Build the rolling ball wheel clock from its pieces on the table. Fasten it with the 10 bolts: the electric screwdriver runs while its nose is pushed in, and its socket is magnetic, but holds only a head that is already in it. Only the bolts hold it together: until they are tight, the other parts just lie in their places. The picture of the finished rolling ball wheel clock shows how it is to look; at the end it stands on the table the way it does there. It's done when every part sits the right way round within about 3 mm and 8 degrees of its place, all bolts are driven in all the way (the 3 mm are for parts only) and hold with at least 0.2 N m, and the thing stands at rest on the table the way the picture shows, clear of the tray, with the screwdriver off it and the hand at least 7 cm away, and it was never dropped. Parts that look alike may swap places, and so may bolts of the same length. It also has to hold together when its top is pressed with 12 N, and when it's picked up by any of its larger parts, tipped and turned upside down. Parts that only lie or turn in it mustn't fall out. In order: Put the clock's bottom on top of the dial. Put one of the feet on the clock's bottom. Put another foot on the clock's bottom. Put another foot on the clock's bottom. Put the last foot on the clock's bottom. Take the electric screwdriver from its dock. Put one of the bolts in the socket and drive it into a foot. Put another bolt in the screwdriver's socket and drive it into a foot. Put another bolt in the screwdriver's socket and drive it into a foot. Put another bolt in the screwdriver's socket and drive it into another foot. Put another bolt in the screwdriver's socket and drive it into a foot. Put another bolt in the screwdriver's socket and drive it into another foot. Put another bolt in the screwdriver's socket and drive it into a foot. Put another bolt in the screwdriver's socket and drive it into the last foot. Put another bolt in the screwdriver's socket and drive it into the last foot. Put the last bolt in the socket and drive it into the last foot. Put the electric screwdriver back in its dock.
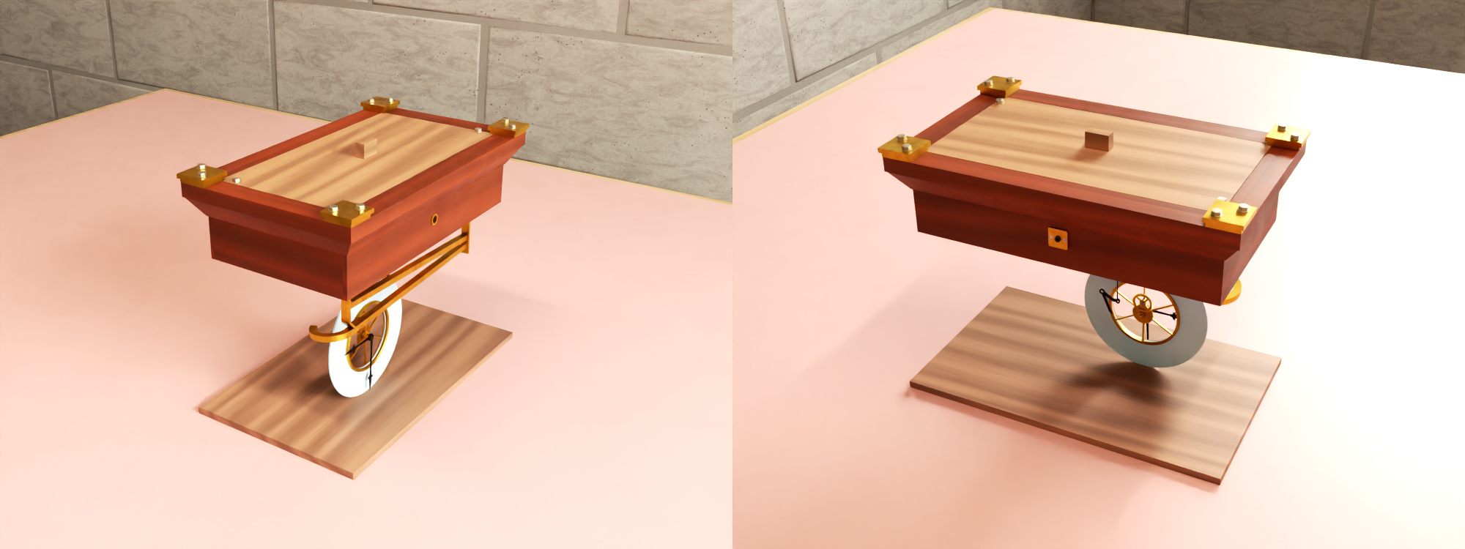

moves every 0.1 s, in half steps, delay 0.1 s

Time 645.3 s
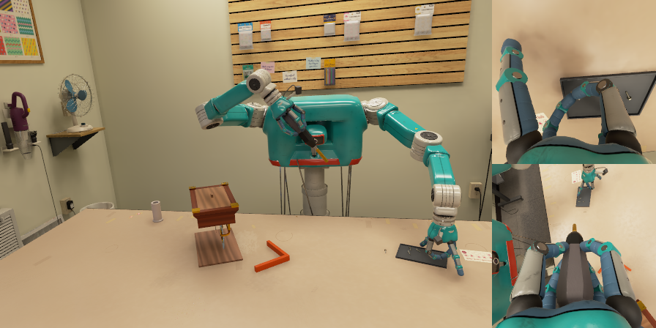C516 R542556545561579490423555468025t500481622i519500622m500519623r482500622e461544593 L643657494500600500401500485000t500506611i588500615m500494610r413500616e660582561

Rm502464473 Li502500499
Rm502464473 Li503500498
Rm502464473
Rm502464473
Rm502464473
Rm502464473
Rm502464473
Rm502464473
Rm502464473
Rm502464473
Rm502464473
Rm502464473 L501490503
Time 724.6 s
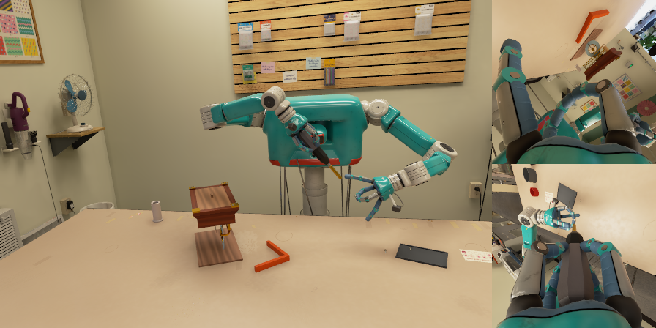C516 R556573543561578489458544580025t500481622i519500622m500519623r483500622e466547590 L589619537411542516483500402000t500505611i588500615m500494611r412500615e685599583

R529532500m503465475
R520520500t501524485m503465474
R511510500t501524485m503465474
Rt501524485m503465474
Rt501524485m503465474
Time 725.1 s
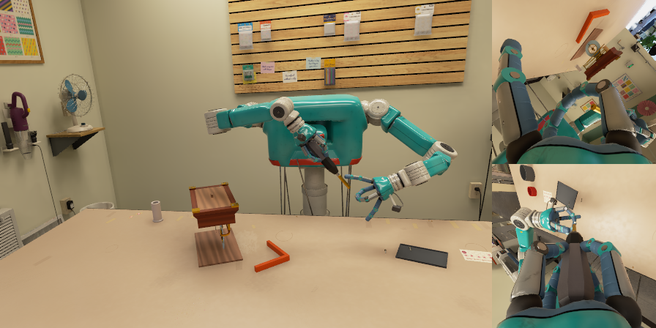C516 R561580542561579489458544580025t500481622i519500622m500519623r483500622e469550588 L589619537411542516482500402000t500505611i588500615m500494611r412500615e685599583

Rt501524485m503465474
Rt501524485m503465474
Rt501524485m503465474
Rt501524485m503465474
Rt501524485m503465474
Rt501524485m503465475
Rt501524485m503465475
Rt501524485i467500476m503465474
Rt501524485m503465474
Rt501524485m503465474
Rt501524485m503465475
Rt501524485m503465475
Rt501524485m503465474
Rt501524485m503465474
Rt501524485m503465474
R501496503t501524485m503465475
R505504502t501524485m503465475
R511514500t501524485m503465475
R513518499t501524485m503465475r529500480
R514520502t501524485m503465475
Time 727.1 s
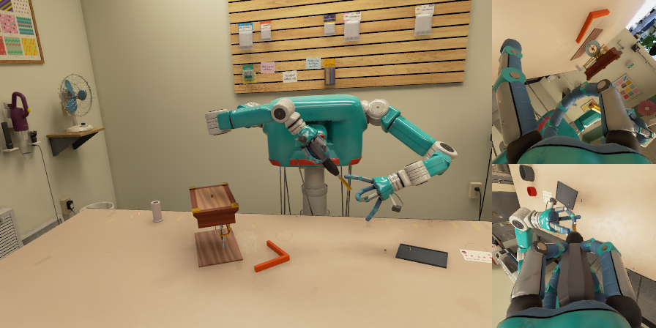C516 R562582542561579489458544579025t500481622i519500622m500519623r483500622e470552587 L589620537411542516482500402000t500505611i588500615m500494611r412500615e685599583

R513516501t501524485m503465475
R510510502t501524485m503465475
R508504501t501524485m503465475 L502494501
R505500502t501524485m503465475
Rm503465475 L501496503
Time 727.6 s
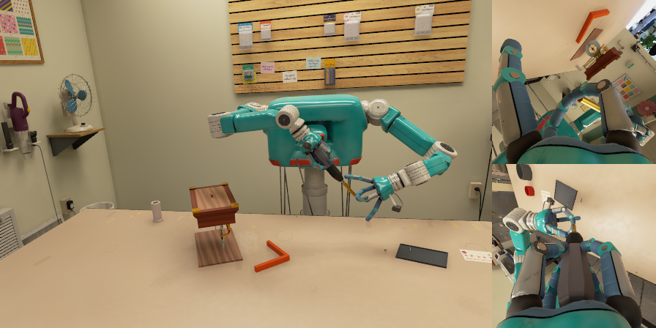C516 R565587542561579489458544579025t500481622i519500622m500519623r483500622e472554586 L589619537411542516482500402000t500505611i588500615m500494611r412500615e685598582

R501498503m503465475 Lt500499499
Rm503465475
R502498501m503465475
Rm503465475
R502496505m503465475
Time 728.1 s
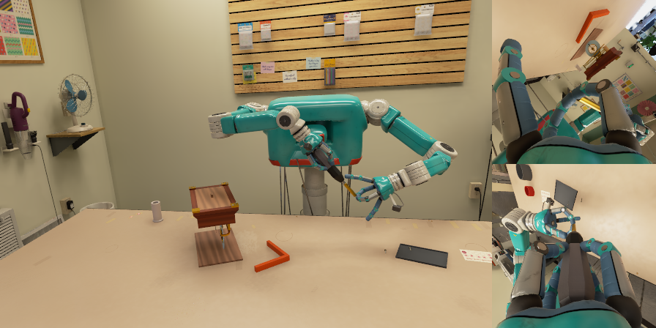C516 R566587541561578489458544579025t500481622i519500622m500519623r483500622e472554586 L589619537411542516482500402000t500505611i588500615m500494611r412500615e685599583

R502496505m503465475r529500481
R502498501m503465475
Rm503465475
R501498503m503465475
R503498503m503465475
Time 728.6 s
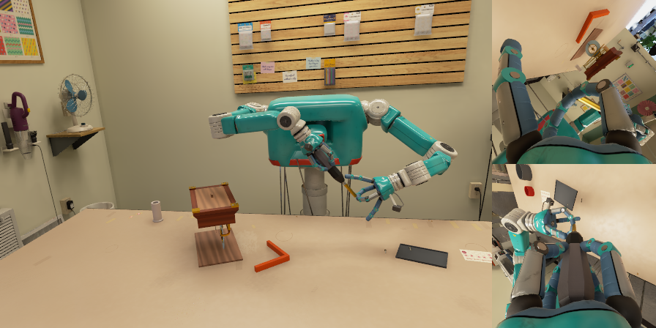C516 R566588541561579489458544579025t500481622i519500622m500519623r483500622e473554586 L589619537411542516483500402000t500506611i588500615m500494611r412500615e685599583

R503500503498498499500m503465475
R504498502484478502500m504465475 L499496502
R501496503464454506500t501524485m504465475
R501496503466456507500t501524485m504465475
R501498503479470504500t501524485m504465475
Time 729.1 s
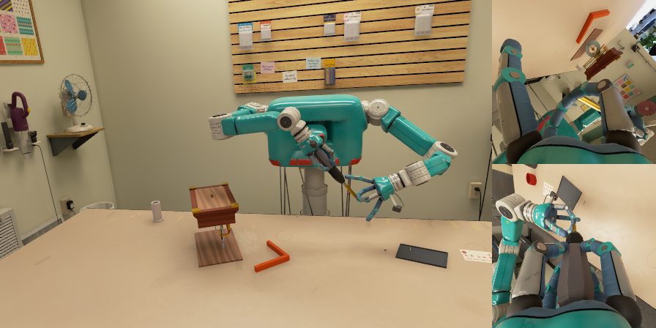C516 R566588541561578489440555557025t500481622i519500622m500519623r483500622e473555586 L589619537411542516482500402000t500506611i588500615m500494611r412500615e685599583

R501498503474464504500t501524485m504465475
R499496502462450507500t501524485m504465475
R500496500464456506500t501524485m504465475
R502496501477470503500t501524485m504465475
R503498503474466504500t501524485m504465475
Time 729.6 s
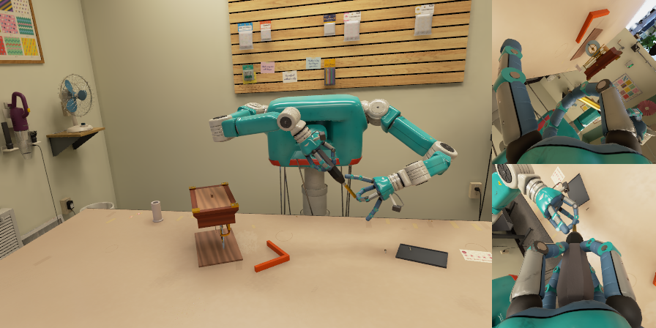C516 R566588541561578489423562517025t500481622i519500622m500519623r483500622e473557585 L589619537411542516482500402000t500505611i588500615m500494611r412500615e685599583

R501496503462450507500t501524485m504465475
R501496503466454507500t501524485m504465475
R504498502481474505500t501524485m504465475
R504498502486482502500t501524485m504465475
R504498502486480502500t501524485m504465475
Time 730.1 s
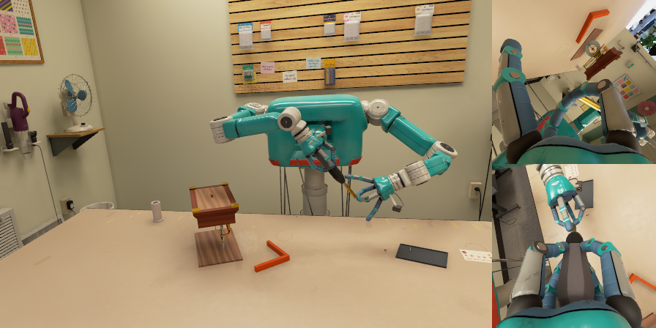C516 R567588541561579490422557476025t500481622i519500622m500519623r483500622e474558585 L590619537411542516483500402000t500505611i588500615m500494611r412500615e685599583

R499494502489486500500t501524485m504465475
R497492503t501524485m504465475
R495488502t501524485i467500475m504465475
R492486503500500500500t501524485m504465475
R489482504t501525485m504465475
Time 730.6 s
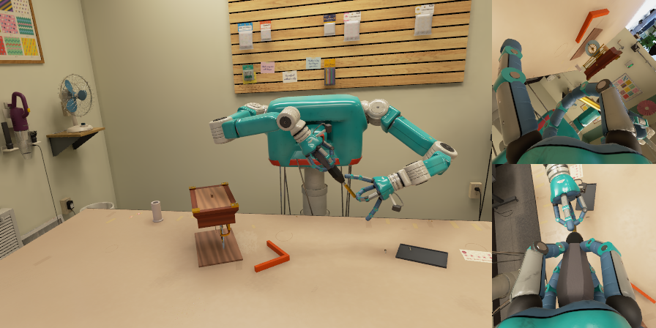C516 R565587541561578490423556468025t500481622i519500622m500519623r483500622e473558586 L589619537411542516482500402000t500505611i588500615m500496610r412500615e685599582

R489480506t501524485m504465475
R489480506t501524485m504465475 L501500503
R489484504t501524485m504465475
R492488503t501524485m504465475
Rt501524485m504465475
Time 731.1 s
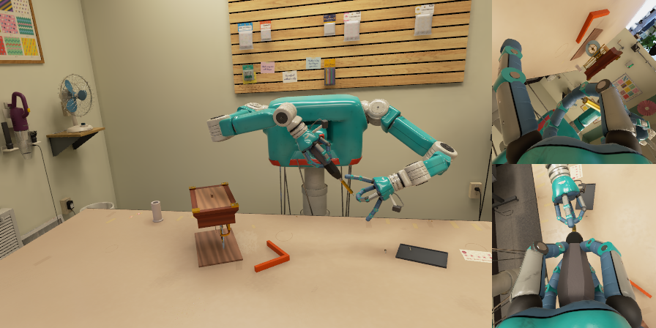C516 R563584541561578490423556468025t500481622i519500622m500519623r483500622e471557586 L589620537411542516482500402000t500505611i588500615m500496610r412500615e685599583

Rt501524485m504465475 L499496502
Rt501524485m504465475
Rt501524485m504465475
Rt501524485m504465475
R501494503t501524485m504465475
R500486504t501524485m504465475 L498488504
R500472504t501524485m504465475e502478501 L497474503e501476498
R501458503t501524485m504465475 L499460502e503454499
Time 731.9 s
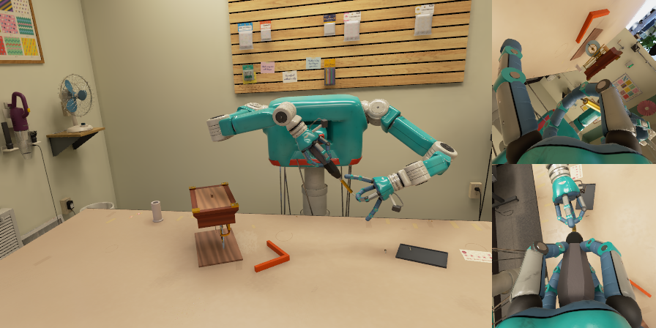C516 R563583542561578490423556468025t500481622i519500622m500519623r483500622e471555587 L589618537411542516482500402000t500505611i588500615m500496610r412500615e685596582

R501446503t501524485m504465475 L502450501e503442499
R498442504t501524485m504465475 L501444503e502436501
R499436502t501524485m504465475e504448502 L501438503e502430501
R499434502t501524485m504465475e504444502 L499434502e499428502
R501436503t501524485m504465475e504444502 L501438503e496430505
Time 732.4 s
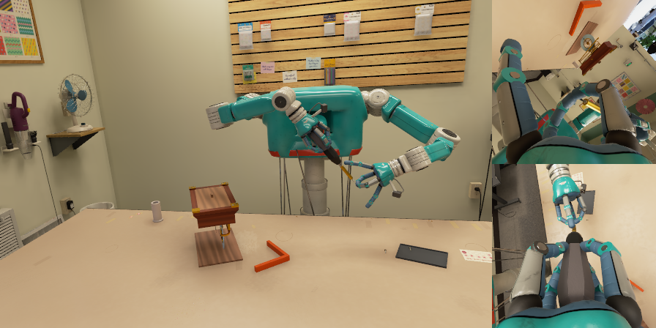C516 R563568542561578490423556468025t500481622i519500622m500519623r483500622e472540587 L589603537411542516482500402000t500505611i588500615m500496610r412500615e687579581

R501442503t501524485i466500475m504465475e502450501 L501444503e494436508
R501452503t501524485m504465475 L501454503e491444509
R499466502t501524485m504465475 L501468503e491458509
Rt501524485m504465475e502490501 L499482502e492474508
R500492504t501524485m504465475
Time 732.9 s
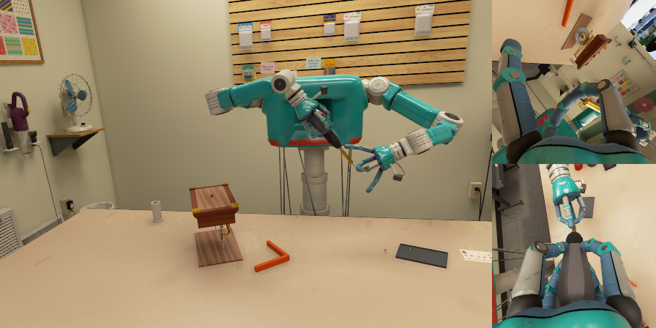C516 R563556541561578490423556468025t500481622i519500622m500519623r483500622e472531587 L589592537411542516483500402000t500505611i588500615m500496610r412500615e687567581

Rt501524485m504465475
Rt501524485m504465475
Rt501524485m504465475
Rt501524485m504465475
Rt501524485m504465475
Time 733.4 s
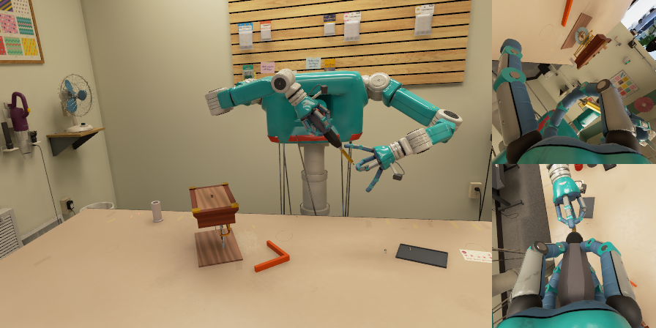C516 R563556542561578490423556468025t500481622i519500622m500519623r483500622e472531587 L589592537411542516482500402000t500505611i588500615m500496610r412500615e686567581

Rt501524485m504465475
Rt501524485m504465475
Rt501524485m504465475 L501496503
Rt501524485m504465475
Rt501524485m504465475
Rt501524485m504465475
Rt501524485m504465475
Rt501524485m504465475
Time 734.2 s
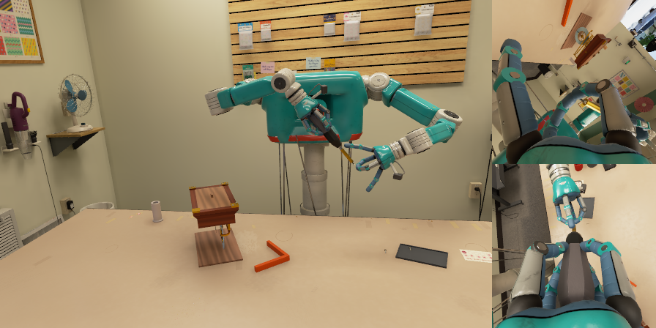C516 R563556542561578490423556468025t500481622i519500622m500519623r483500622e472531587 L589592537411542516482500402000t500505611i588500615m500496610r412500615e686567581

Rt501524485m504465475
Rt501524485m504465475
Rt501524485m504465475
Rt501524485m504465475
Rt501524485m504465475
Rt501525485m504465475
Rt501525485m504465475
Rt501524485m504465475r528500481
Rt501524485m504465475
Rt501524485m504465475
Rt501525485i466500474m504465475
Rt501525485m504465475
Rt501524485m504465475
Rt501524485m504465475
Rt501524485m504465475
R499492502t501525485m504465475 L502496501
R494484504t501525485m504465475 L506496501
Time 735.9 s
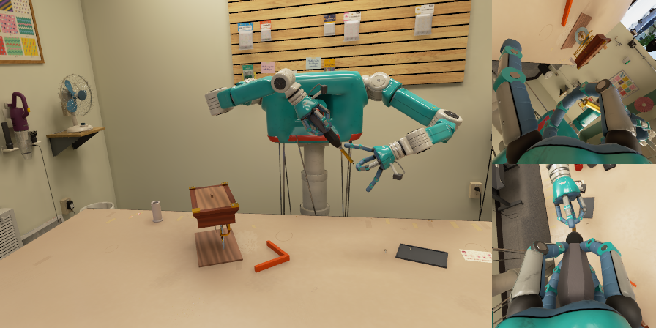C516 R563556542561578490423556468025t500481622i519500622m500519623r483500622e472531587 L589592537411542516482500402000t500505611i588500615m500496610r412500615e686567581

R487476505t501524485m504465475 L513498499
R473464506t501524485m504465475 L522502499496500498500
R462456507502500501500t501524485m504465475 L530506496493502497500i501500500
R448462503503504503500t501525485m504465476 L534514493484508491500t500501500i503500498m500499500r497500498
R437480499506506507500t501525485m504465476 L532526492476514485500t500504500i506500496m500496500r494500496
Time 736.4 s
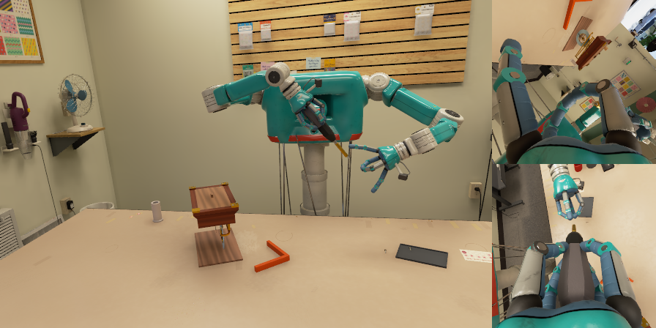C516 R556549542561579490423555469025t500481622i519500622m500519623r483500622e467527590 L595593536412545515481496402000t500505611i589500615m500496610r412500615e689565582

R423498492509510510500t501524485m504465475 L525538487466522478500t500506500i507500494m500494501r492500494
R418512488511512514500t501524485m504465475 L520548485459528475500i506500495m500494501r494500495
R416522483512514516500t501524485m504465475 L518554484456532472500
R417524481511514516500t501525485m504465475 L518556484455534469500i503500497
R416528483511516516500t501525485m504465475 L517556486456536470500r498500498
